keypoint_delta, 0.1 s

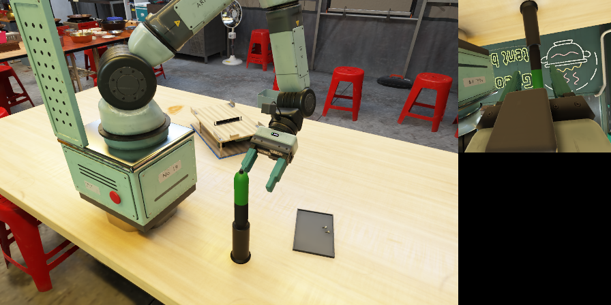R 56 400 551, -47 52 -71, 84 3 -54, 60. Camera 579, 0 51 86, 100 1 0

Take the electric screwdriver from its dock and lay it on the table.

R500512504503497493504493495
